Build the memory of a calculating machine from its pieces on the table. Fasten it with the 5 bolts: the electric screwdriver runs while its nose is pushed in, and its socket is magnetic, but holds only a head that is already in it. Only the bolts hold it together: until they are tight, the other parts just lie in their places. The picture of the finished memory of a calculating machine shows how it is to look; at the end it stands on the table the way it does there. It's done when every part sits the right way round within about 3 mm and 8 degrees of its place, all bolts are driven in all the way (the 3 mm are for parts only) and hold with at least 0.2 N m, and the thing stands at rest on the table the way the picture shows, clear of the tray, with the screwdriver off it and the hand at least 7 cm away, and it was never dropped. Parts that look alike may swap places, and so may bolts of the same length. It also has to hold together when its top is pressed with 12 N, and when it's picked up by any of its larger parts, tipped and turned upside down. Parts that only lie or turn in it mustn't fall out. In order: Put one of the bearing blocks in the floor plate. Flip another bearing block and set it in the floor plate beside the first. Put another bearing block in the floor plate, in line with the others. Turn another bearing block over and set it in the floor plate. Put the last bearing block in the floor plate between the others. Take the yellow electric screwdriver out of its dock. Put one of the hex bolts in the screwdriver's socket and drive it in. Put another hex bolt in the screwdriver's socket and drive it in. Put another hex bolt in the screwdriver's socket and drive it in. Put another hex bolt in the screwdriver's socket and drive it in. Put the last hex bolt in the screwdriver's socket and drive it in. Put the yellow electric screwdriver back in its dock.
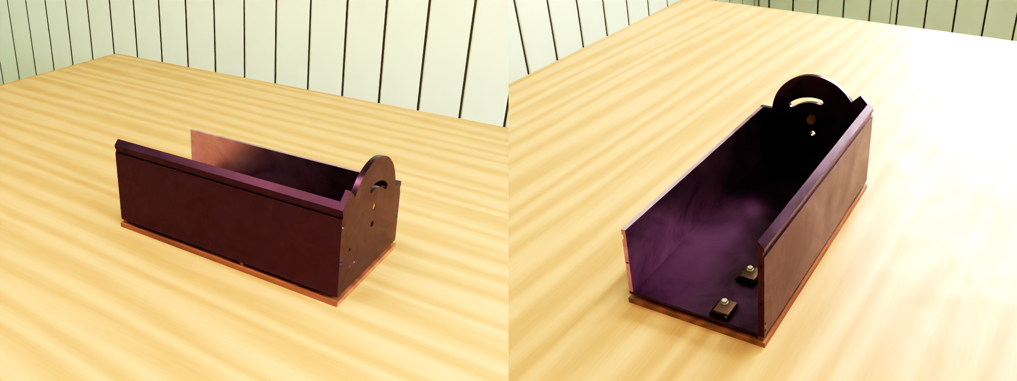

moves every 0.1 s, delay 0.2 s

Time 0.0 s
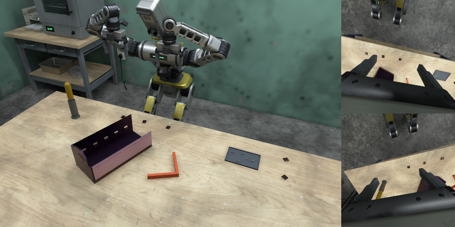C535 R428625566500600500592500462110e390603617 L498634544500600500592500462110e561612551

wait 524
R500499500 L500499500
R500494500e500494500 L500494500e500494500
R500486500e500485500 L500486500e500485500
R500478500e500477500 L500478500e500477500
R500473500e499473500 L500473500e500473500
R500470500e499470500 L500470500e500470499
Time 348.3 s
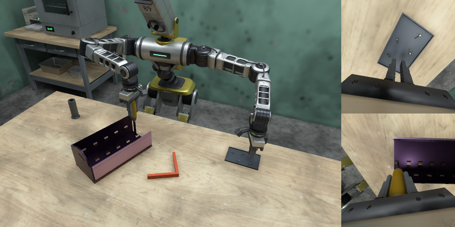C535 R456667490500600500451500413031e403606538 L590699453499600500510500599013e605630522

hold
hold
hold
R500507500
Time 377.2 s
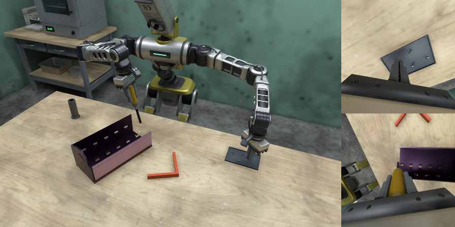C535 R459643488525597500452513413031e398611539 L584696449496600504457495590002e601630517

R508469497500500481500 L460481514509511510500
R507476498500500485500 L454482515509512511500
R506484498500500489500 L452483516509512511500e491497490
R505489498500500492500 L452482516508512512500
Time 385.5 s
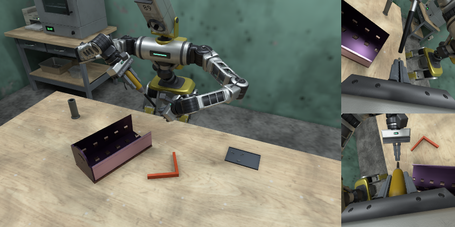C535 R464627486557582500459528413031e396614540 L488660486445555563552463577002e574636496

R506501498
R505501499
R503502500
R502502500
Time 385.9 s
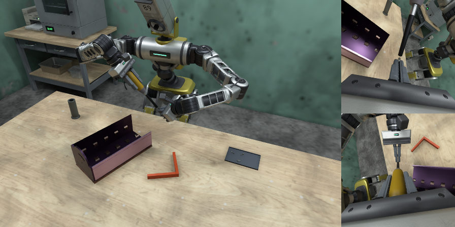C535 R466628486557582500459528413031e398614539 L488660486445555563552463577002e574636496

R502502500
R502501500
R502501500 L500499500
R501501500499498499500
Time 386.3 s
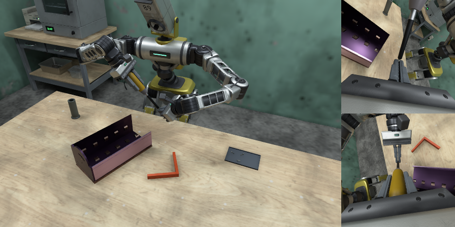C535 R467629486557582500459528413031e398614539 L488660486446555563552463577002e574636496

R500501499497495499500
R500501499494492499500
R500501500492489500500
R500501501491487500500
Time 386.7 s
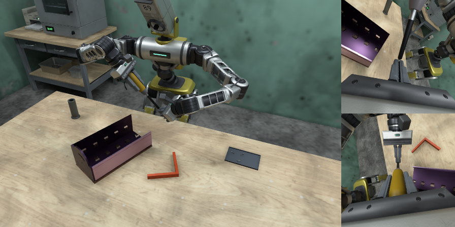C535 R467629485557582501464526410031e398615538 L488660486446555563552463577002e574636496

R501501502490485500500
R502500501489484500500
R502500500489484500500
R502500500489484500500
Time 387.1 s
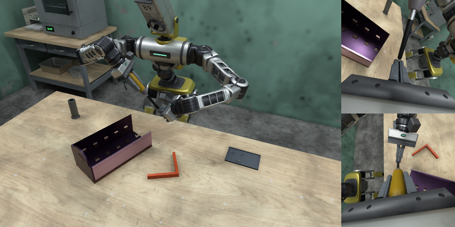C535 R467629486557582500485510402031e398616538 L488660486446555563552463577002e574636496

R501501500489483499500
R500501500489483499500
R500501500489484500500
R501501501489484500500
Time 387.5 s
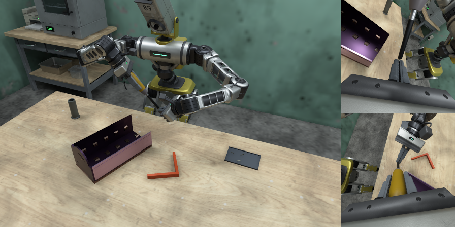C535 R467629485557582501507496400031e399617537 L488660486446555563552463577002e574636496

R501501501488484500500
R501501500489483499500
R501500499489483499500
R501500499489484500500
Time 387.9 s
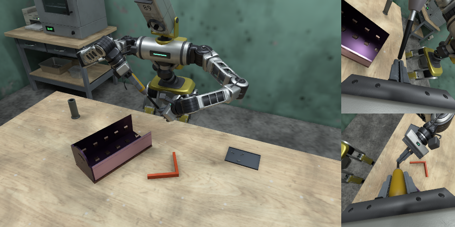C535 R467630486557582500533478408031e399619537 L488660486446555563552463577002e574636496

R501500500490486500500
R501500500494491500500
R501500500499498500500
R500499500503504500500
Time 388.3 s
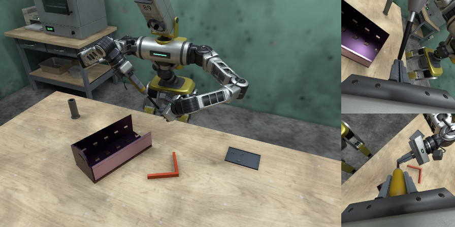C535 R467630485557582501550467420031e400619537 L488660486446555563552463577001e574636496

R500499500505507500500
R500499500505508500500
R500499501505508500500
R500499501504506500500
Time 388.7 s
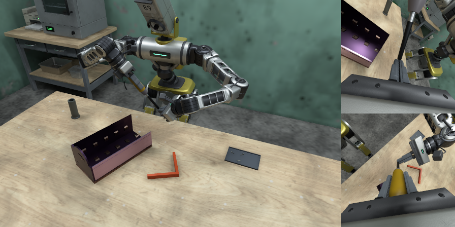C535 R467630485556583501543471414031e400619537 L488660486446555563552463577001e574636496

R500499500502503499500
hold
hold
hold
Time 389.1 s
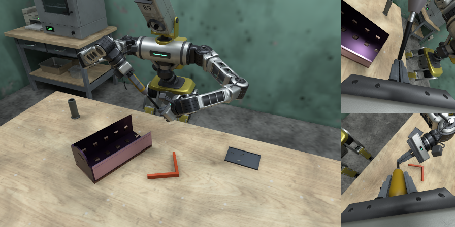C535 R467630485557582501538475411031e400619537 L488660486445555563552463577002e574636496

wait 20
L500501500500500500514
L500501500500500500511
hold
R500500501
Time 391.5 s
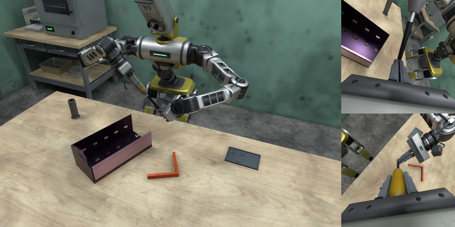C535 R468629485557582501538474411031e400619537 L488660486445555563552463577013e574636496

hold
hold
hold
hold
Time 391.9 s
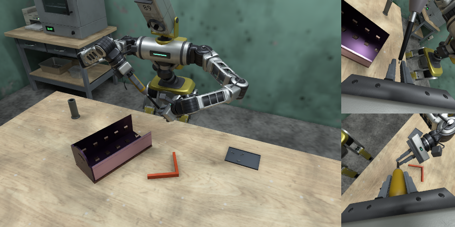C535 R468630485557582501538474411031e400619537 L488660486445555563552463577013e574636496

hold
hold
hold
hold
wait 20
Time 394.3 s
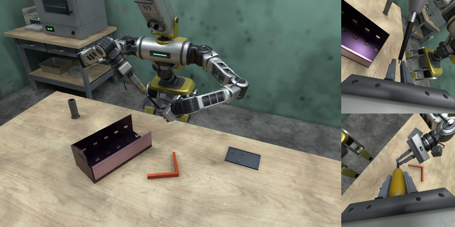C535 R468630485557582501538474411031e400619537 L488660486445555563552463577013e574636496

hold
hold
hold
hold
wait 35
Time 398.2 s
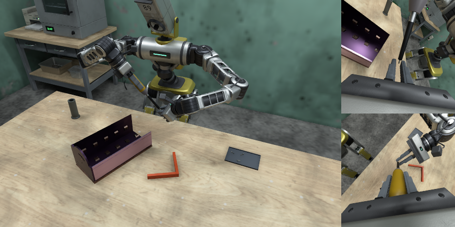C535 R468630485557582501538474411031e400619537 L488660486445555563552463577013e574636496

hold
hold
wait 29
R499498500
R497495500
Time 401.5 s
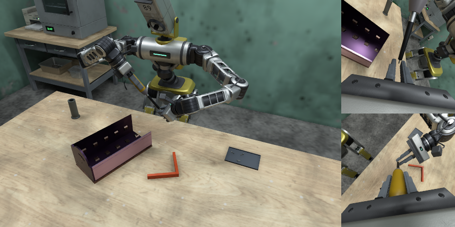C535 R468630485557582501538474411031e400619537 L488660486445555563552463577013e574636496

R494494500501502501500
R490496499503504503500
R487500497505508506500
R485505495506513509500
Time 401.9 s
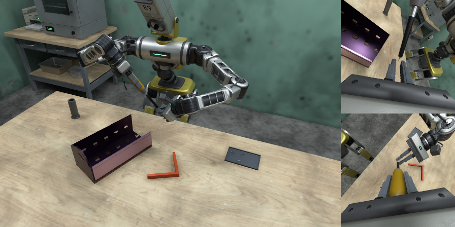C535 R465628485555583501536477410031e399617537 L488660486445555563552463577013e574636496

R483512495508519513500
R481519494510524516500
R480525494511528517500
R481529494510530518500
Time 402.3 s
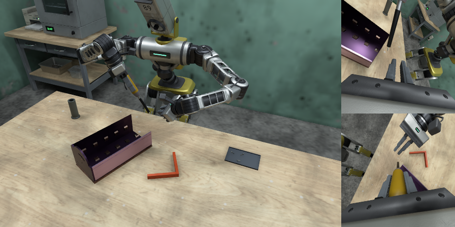C535 R458633483539592499513493401031e399613538 L488660486445555563552463577013e574636496

R482531493508530519500
R484531493506528518500
R486531494504523514500
R488530495502518511500
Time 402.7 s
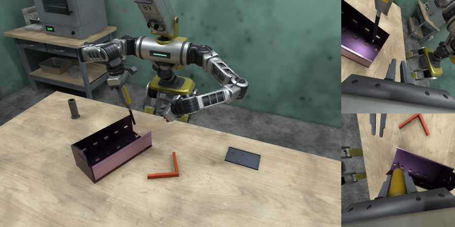C535 R450646480513599499471503404031e402612536 L488660486445555563552463577013e574636496

R492526497501513508500
R497521499500508505500
R499515501
R500511501500501500500
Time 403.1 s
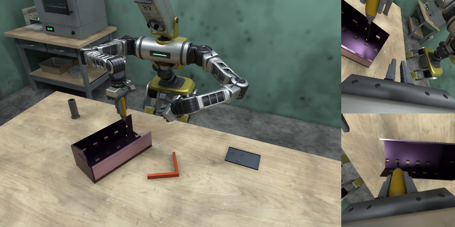C535 R446658479500600500451500413031e403615535 L488660486445555563552463577013e574636496

R500505500
hold
hold
hold
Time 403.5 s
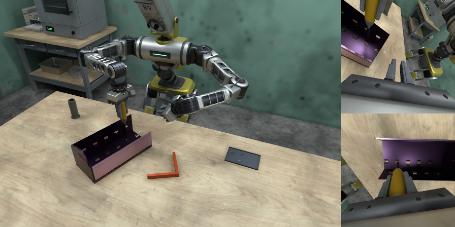C535 R446661479500600500450500413031e403617535 L488660486445555563552463577013e574636496

hold
hold
hold
hold
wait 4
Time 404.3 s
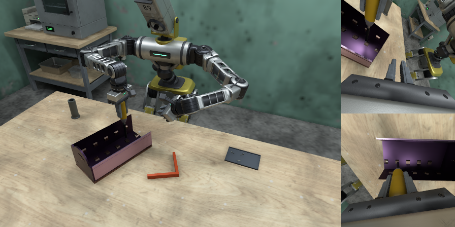C535 R446661479500600500451500413031e403617535 L488660486445555563552463577013e574636496

hold
hold
hold
hold
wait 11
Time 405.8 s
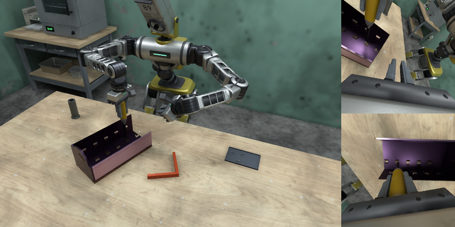C535 R446661479500600500451500413031e403617535 L488660486445555563552463577013e574636496

hold
hold
hold
hold
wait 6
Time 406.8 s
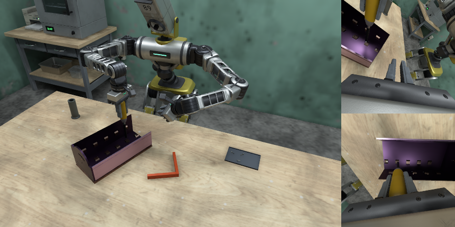C535 R446661479500600500451500413031e403617535 L488660486445555563552463577013e574636496

R500500501
R500501501
R499502500
R499502500
hold
R500501501
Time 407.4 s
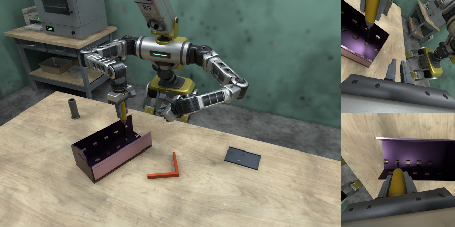C535 R446662479500600500451500413031e402617535 L488660486445555563552463577013e574636496

R500502501
R500503500
hold
R500501500
